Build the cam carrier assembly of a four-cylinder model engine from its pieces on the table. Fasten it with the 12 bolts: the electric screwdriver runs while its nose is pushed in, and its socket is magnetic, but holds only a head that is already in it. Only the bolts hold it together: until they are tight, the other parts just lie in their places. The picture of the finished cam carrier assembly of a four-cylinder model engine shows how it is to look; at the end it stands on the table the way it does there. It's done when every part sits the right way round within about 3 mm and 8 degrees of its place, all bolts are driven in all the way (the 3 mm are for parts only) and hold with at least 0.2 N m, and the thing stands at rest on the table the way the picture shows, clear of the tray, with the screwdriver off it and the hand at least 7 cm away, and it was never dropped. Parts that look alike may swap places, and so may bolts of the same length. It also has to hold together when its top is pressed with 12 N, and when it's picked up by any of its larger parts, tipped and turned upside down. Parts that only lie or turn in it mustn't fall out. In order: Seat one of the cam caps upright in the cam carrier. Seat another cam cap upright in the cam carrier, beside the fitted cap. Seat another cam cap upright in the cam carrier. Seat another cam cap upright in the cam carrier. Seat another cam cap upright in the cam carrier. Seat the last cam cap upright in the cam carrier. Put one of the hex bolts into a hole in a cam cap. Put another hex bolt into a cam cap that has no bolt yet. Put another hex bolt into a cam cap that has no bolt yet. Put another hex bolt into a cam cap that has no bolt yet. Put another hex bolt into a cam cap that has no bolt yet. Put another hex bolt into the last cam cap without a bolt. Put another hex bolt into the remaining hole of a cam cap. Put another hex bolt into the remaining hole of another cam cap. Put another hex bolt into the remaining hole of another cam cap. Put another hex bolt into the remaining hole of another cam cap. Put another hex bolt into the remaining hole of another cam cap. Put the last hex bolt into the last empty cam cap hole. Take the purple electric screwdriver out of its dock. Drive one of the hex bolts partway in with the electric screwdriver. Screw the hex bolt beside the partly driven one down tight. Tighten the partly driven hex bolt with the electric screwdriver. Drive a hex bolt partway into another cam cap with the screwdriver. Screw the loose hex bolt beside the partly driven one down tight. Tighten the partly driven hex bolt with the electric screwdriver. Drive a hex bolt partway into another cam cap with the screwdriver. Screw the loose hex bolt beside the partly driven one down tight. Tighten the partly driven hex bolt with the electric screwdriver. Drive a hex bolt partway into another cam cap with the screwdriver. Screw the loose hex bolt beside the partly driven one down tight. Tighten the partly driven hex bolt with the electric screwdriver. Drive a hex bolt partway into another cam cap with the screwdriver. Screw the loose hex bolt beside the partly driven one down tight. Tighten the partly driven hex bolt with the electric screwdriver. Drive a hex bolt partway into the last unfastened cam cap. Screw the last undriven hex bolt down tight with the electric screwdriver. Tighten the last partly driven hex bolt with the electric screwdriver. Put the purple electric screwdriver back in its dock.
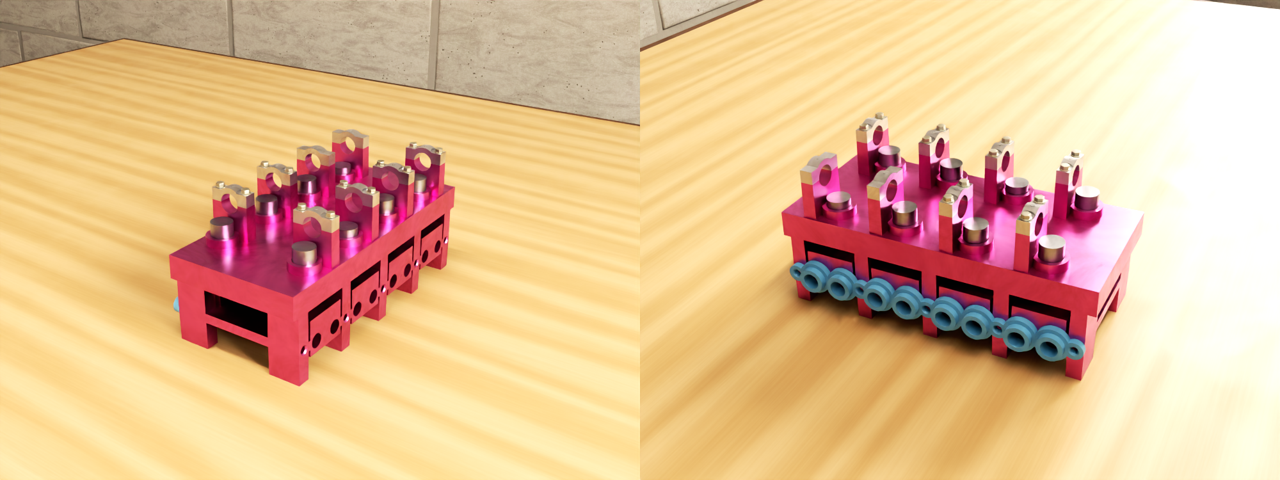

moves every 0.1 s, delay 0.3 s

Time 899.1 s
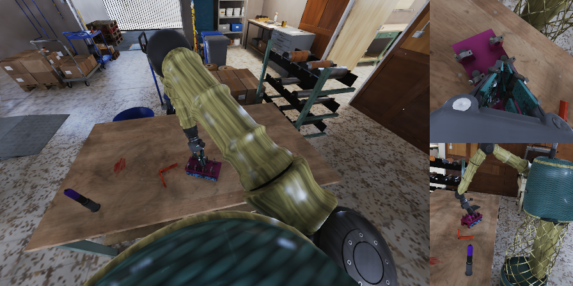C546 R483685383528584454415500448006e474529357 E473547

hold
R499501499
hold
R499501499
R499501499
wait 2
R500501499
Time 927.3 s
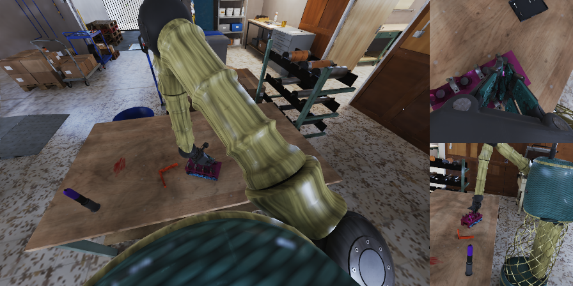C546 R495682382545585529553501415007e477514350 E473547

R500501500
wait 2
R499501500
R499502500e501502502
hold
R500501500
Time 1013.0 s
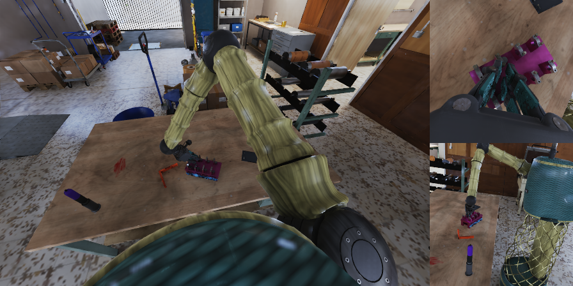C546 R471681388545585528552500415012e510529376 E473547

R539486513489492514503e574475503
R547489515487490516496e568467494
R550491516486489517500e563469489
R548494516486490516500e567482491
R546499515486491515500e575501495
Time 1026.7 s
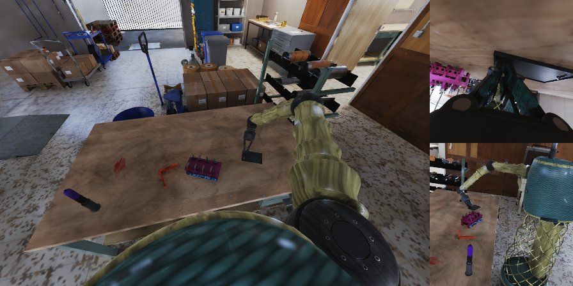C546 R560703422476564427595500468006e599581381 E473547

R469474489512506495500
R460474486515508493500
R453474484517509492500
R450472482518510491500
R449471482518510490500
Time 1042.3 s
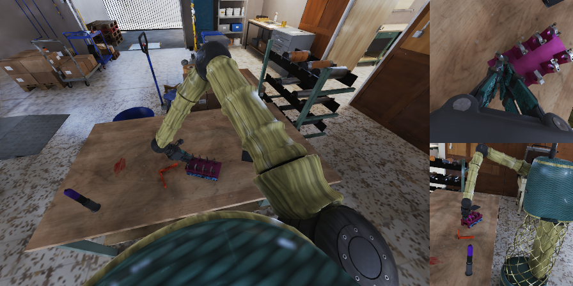C546 R459685392547584526551498414006e502539377 E473547

hold
R501501499
hold
hold
hold
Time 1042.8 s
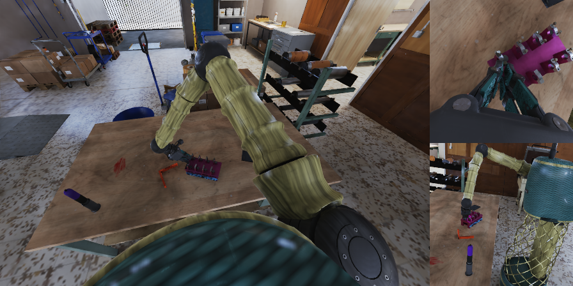C546 R459685391547584527551498414006e502539376 E473547

R500501500
hold
hold
hold
hold
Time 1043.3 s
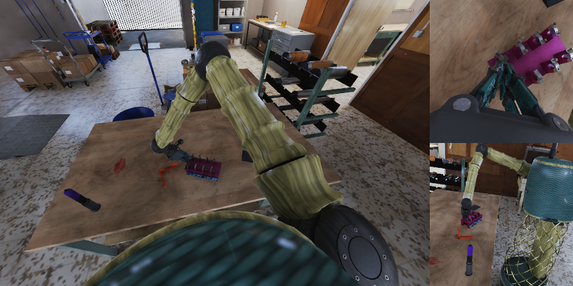C546 R459685391547584527551498414006e502539377 E473547

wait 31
R500500500
R500500500499500500506
hold
hold
hold
hold
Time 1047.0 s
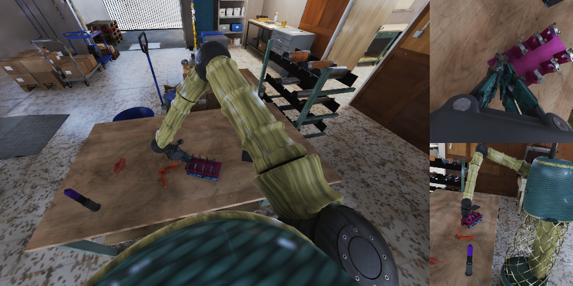C546 R459685391547584526551498414012e502539377 E473547

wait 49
R500498500
R500495500
R501490500
R501486500500500501500
R506482500499499503500
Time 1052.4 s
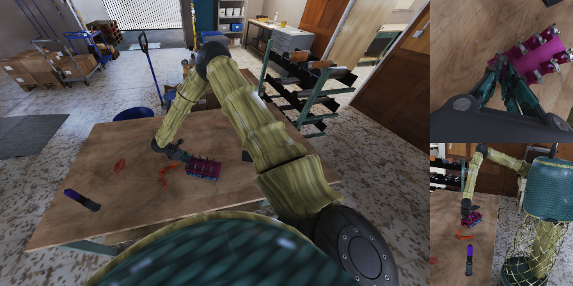C546 R459684391547584526551498414012e502538376 E473547

R513480501497498505503e530481505
R524481504495496508500
R536483506492493511494e569479511
R548485507489491514500e576472504
R556487509487490517500e572462493
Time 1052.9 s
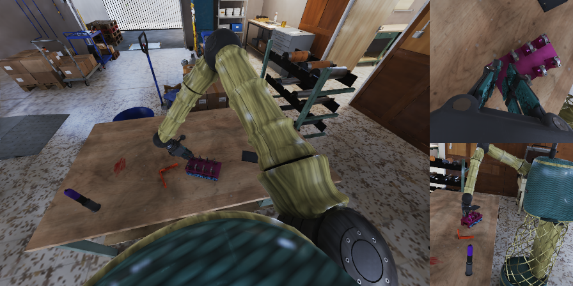C546 R465675392540589524554498416015e515529378 E473547

R558491510485490517500e567464489
R555496510485490517500e567479491
R552504510485490516500e570497496
R550510509485490514500e574515501
R547515509485490513500e575529502
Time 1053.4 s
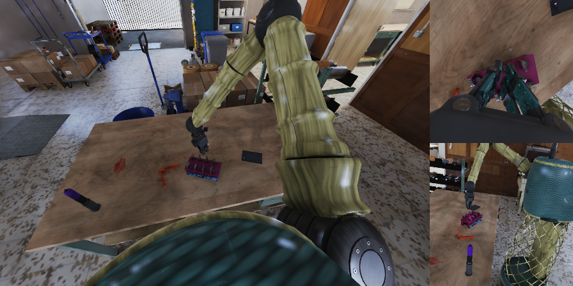C546 R492670397509599506569498428010e553513376 E473547

R545519510485490512500e570539501
R545521510484490512500e561543500
R546522512483490512500e553546500
R548524512482490512500
R550525512481489512500
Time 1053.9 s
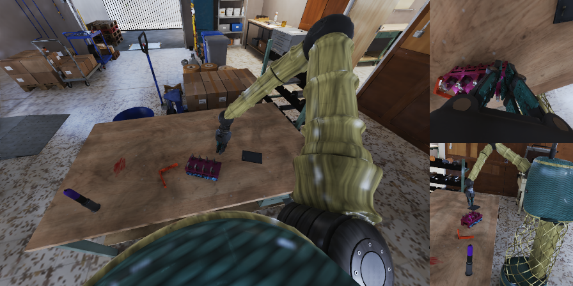C546 R518678402486596477581498442010e590528376 E473547

R551524512481489511500
R547524512481489510500
R541523512482490508500
R532522509485492506500e489543509
R523519506489494504500
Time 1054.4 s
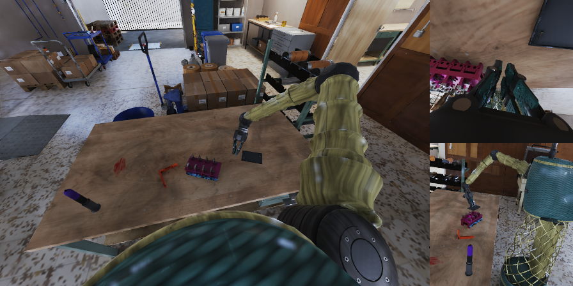C547 R544691409474578442591500459010e608558376 E473547

R514514502494496502500
R506508501497498500500
R502503500
R500501500
hold
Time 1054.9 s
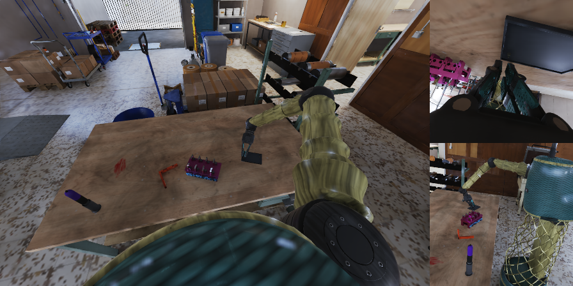C546 R556701412475564427595500468010e603576380 E473547

hold
hold
hold
hold
hold
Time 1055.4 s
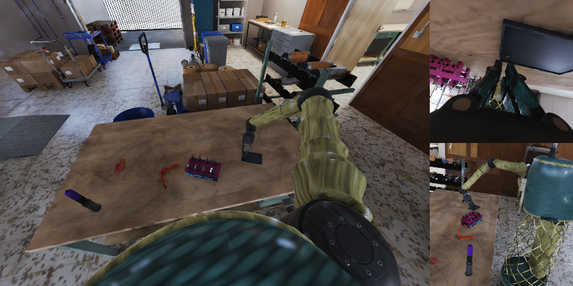C546 R556702412476564427595499468010e603576380 E473547

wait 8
R500501499501500502500
R501503499501499503500
R502504499501499503500
R501505500502500504500
R501504499502500504500
R501502498501499503500
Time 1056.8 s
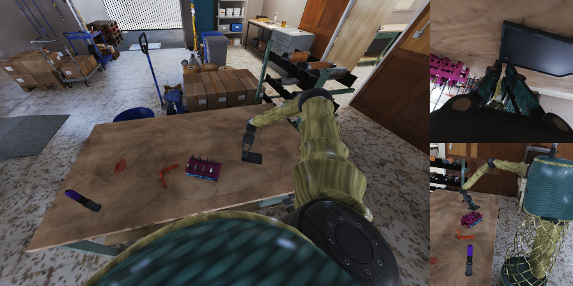C546 R557703412474564427595503469010e604577379 E473547

R500501499501499503500
R500502499501500503500
hold
hold
hold
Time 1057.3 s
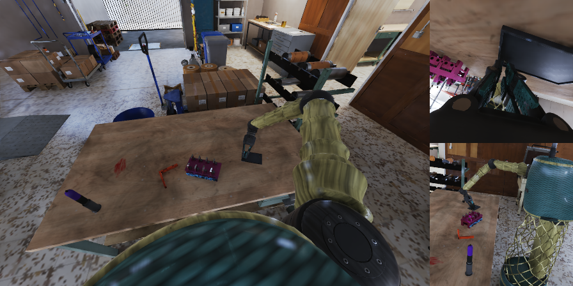C546 R557705412471564429595510470010e606579378 E473547

R500500499
R501500499
hold
R502499499
R502499499
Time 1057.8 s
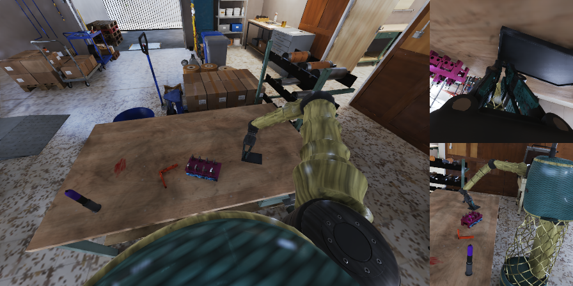C546 R558705412470564429595510470010e606579378 E473547

R501499499500500499500
R501500499499500498500
R500500499499500497500
R499500499499500496500
R499499500499500495500
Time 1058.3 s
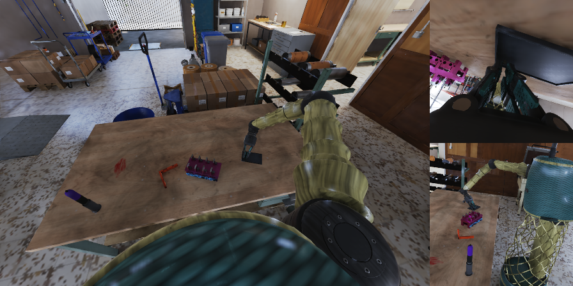C546 R559705411471564429595509469010e606579378 E473547

R499500500499500495500
R498500500499500497500
R499500500499500498500
R500500500
R500500500500500499500
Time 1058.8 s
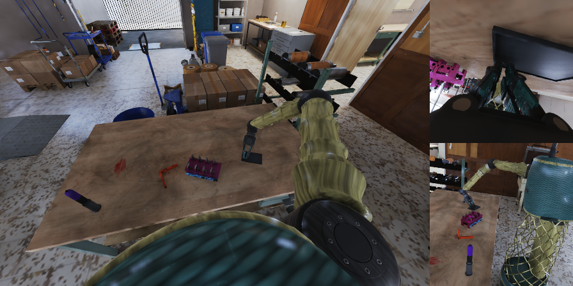C546 R558705411475564427595501469010e603578380 E473547

R499500499
hold
hold
hold
hold
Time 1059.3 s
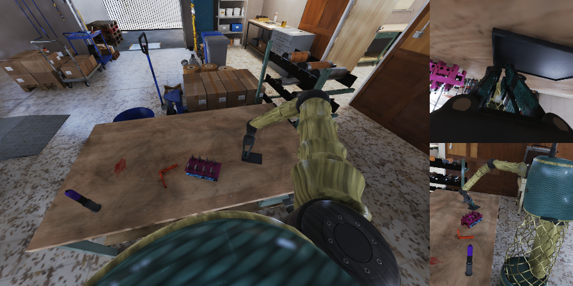C546 R558706411476564427595500469010e602578380 E473547

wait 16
R500499500500500500497
hold
hold
hold
hold
R499500499500500500497
hold
hold
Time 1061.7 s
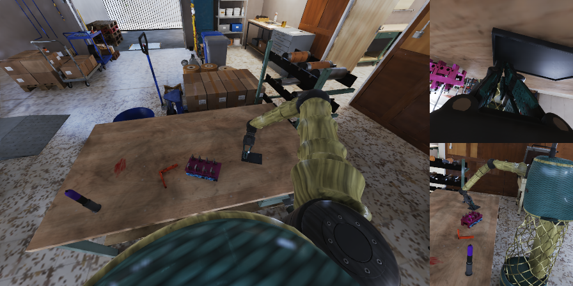C546 R558705412476564427595500469007e602578380 E473547

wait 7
R500499499
R500497499
R499494499500499499500
R497487499500499497500
R495481497501499495500
R492474495501499490500
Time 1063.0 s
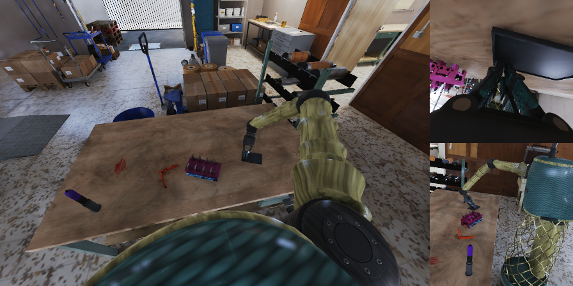C546 R559705411476564427595500469006e603577380 E473547

R487467493502499485500
R482460491503498480500
R478455489505498475500
R475452487508498472500
R473452485511499471500
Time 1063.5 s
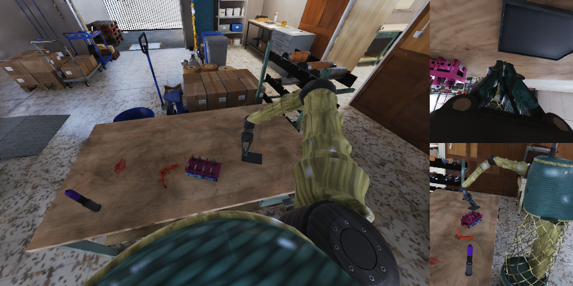C546 R554692409489569428594484470006e600561380 E473547

R469459481514500472500e447439499
R464470477517501474500
R457483472521502477500e434453495
R452493468523502481500e443470495
R451498466524502485500e447478495
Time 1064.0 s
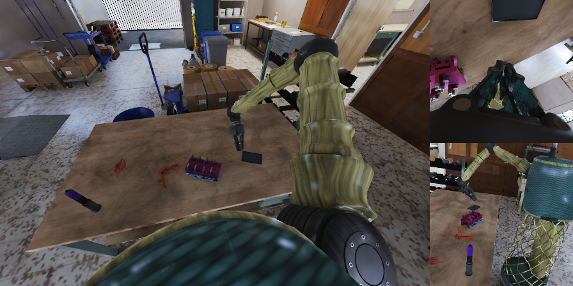C546 R540670401527578443576447463006e575529380 E473547

R453500466525503488500e452486496
R454501467525504492500e451487494
R454501468524503495500e445487491
R457502470523503498500
R460506469523503501500e429485479
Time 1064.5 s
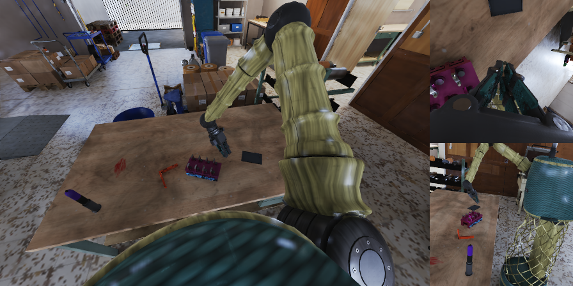C546 R516667384550584478557449436006e546516377 E473547

R464511471522503503500
R469516476520503504500
R475520482518503504500e437506478
R484522488513502504500
R491519493508501503500
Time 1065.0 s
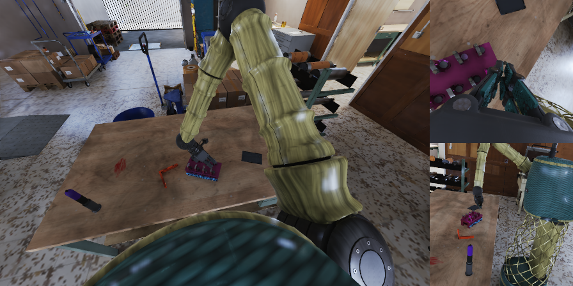C546 R495671369550586511553480418006e508510366 E473547

R497513498504501502500
R499507499502501501500
hold
R500500500
hold
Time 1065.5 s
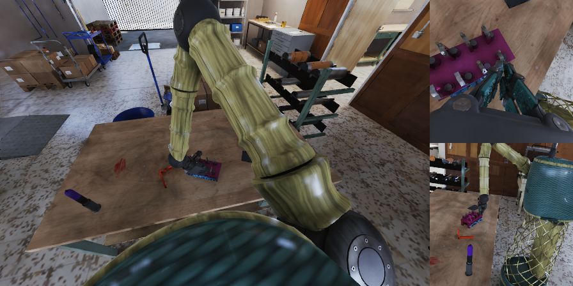C546 R488680364547585525551498414006e492516362 E473547

hold
hold
hold
hold
hold
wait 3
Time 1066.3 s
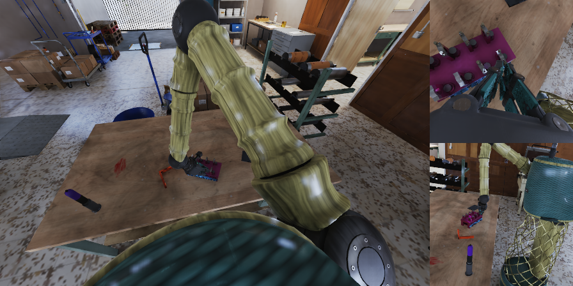C546 R488680364547585525551498414006e492516362 E473547

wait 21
R501500500
R502502501
R504503502
R505503502
R504503502
R504503502
R503503502
R503503501
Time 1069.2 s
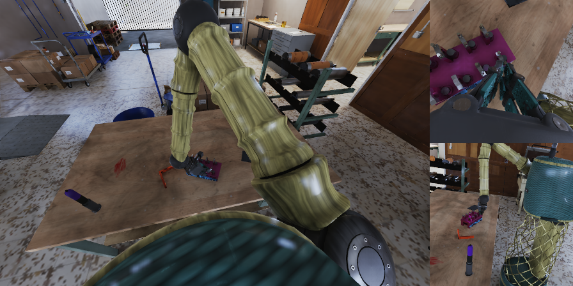C546 R490682365547585525551498414006e492517362 E473547

R502502501
R501502500
hold
R499501500
R499501500
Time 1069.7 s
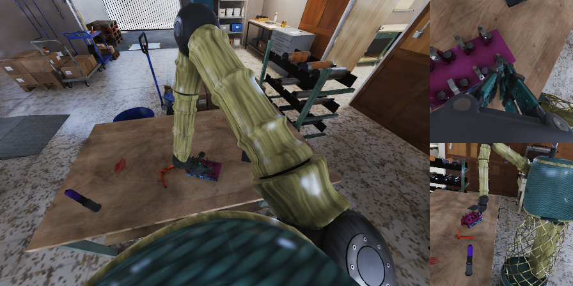C546 R491683366547585525551498414006e492518363 E473547

hold
R500501499
hold
hold
hold
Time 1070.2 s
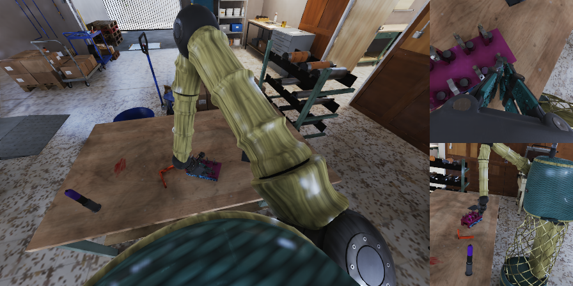C546 R491684366547585525551498414006e492518363 E473547

hold
hold
hold
hold
hold
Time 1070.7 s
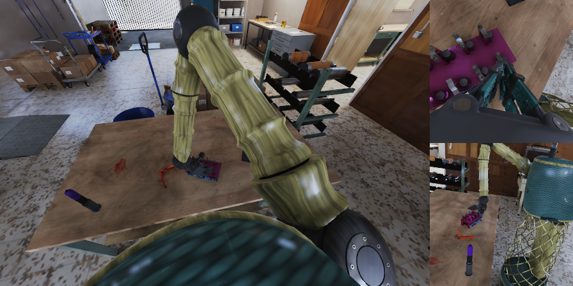C546 R491684365547585525551498414006e492518363 E473547

hold
hold
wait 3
R500500500500499500500
hold
R499500499
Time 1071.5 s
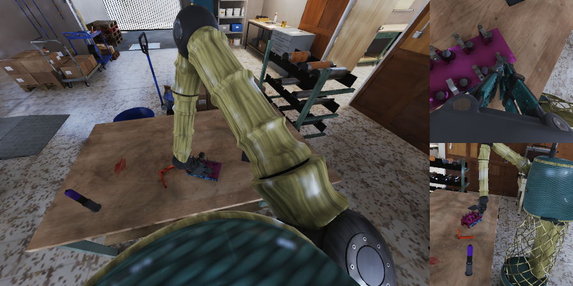C546 R491684365547585526551498414006e492518363 E473547

hold
R500500499
hold
R500500501
hold
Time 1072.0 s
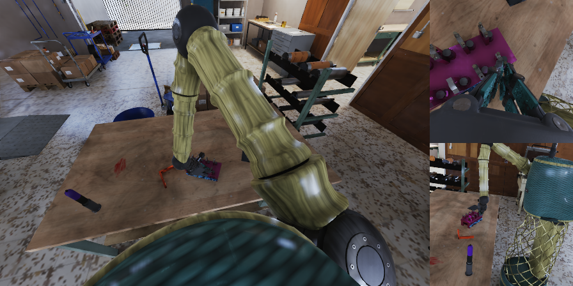C546 R491684365547585526551498414006e491518363 E473547

R499499501
R499499500
R500500499
R501500498
R501500499
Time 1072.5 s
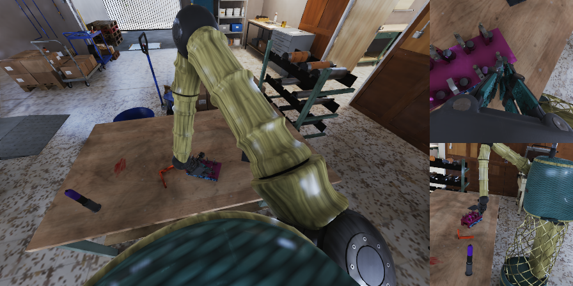C546 R491684366547585526551498414006e492518363 E473547

hold
R500501501
hold
hold
hold
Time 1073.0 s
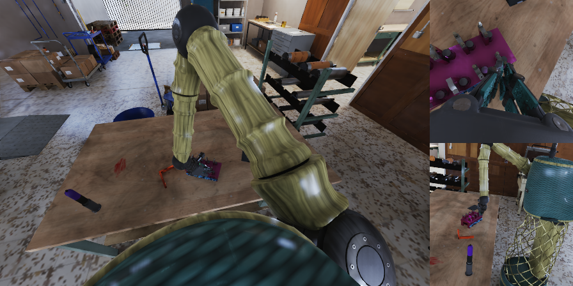C546 R491684365547585526551498414006e491518363 E473547

R500500499
hold
R499501500
hold
R500502500
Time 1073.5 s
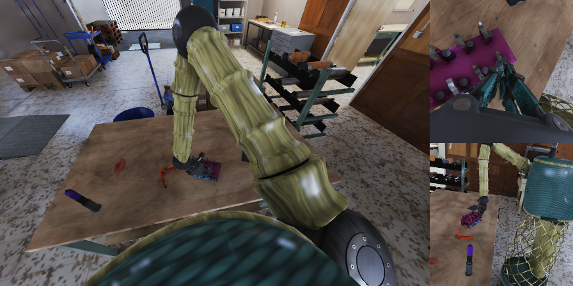C546 R491684365547585526551498414006e491519363 E473547

R501502500
hold
R501501500
hold
R501501499
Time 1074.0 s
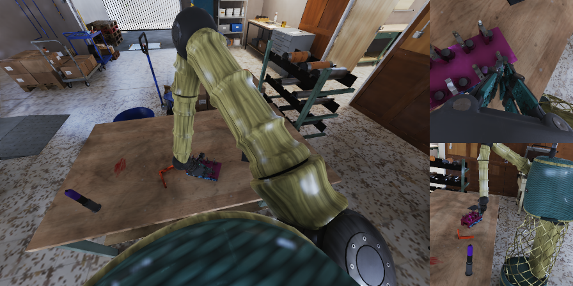C546 R491685366547585526551498414006e491519363 E473547

R500501499
hold
R499501500
R500501500
hold
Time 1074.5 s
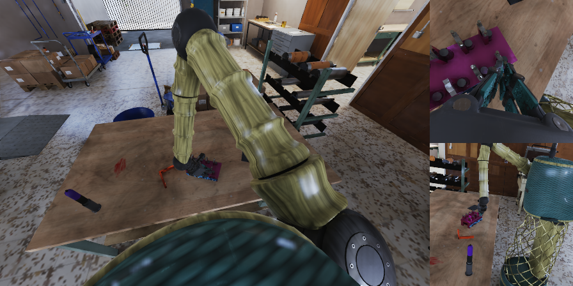C546 R492686365547585526551498414006e491520363 E473547

R500501499
R500501500
R500501500
hold
hold
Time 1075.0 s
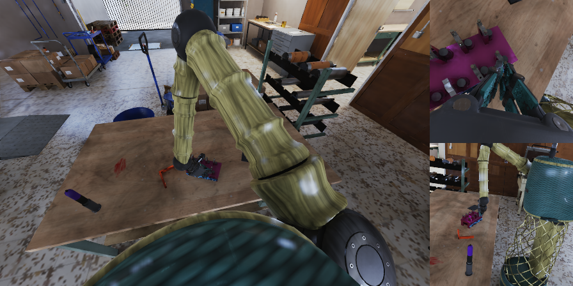C546 R492686365547584526551498414006e490520363 E473547

hold
hold
hold
hold
hold
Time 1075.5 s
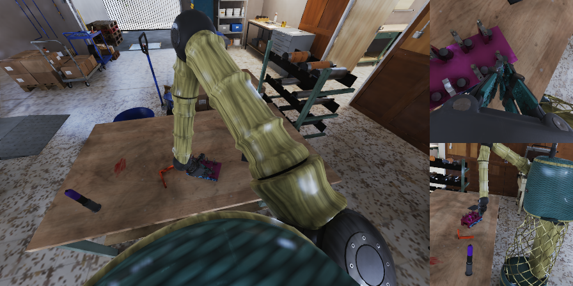C546 R492686366547584526551498414006e490520363 E473547

hold
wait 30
R500500500
R499501500
hold
hold
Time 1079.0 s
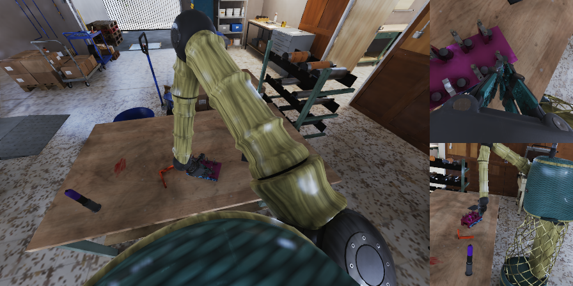C546 R492686365547584526551498414006e490520363 E473547

hold
R500501499
hold
hold
hold
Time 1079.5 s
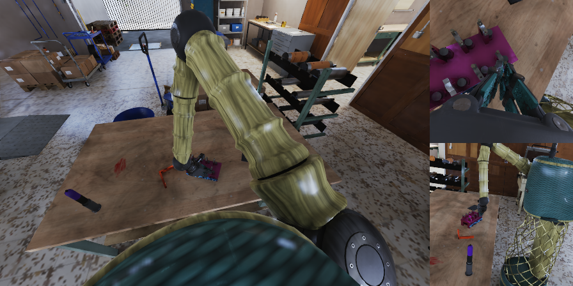C546 R491686365547584526551498414006e490520363 E473547

hold
hold
hold
hold
hold
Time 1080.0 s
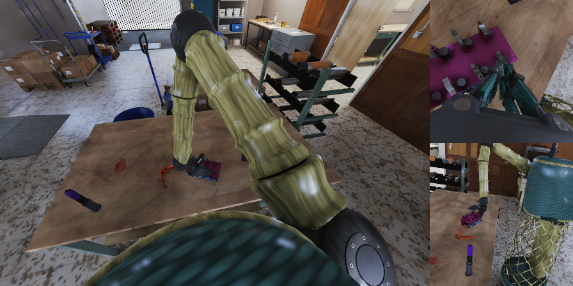C546 R491686365547584526551498414006e490520363 E473547

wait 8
R500500500
R500499500
R500498500
R500498500501501500500
R499499500
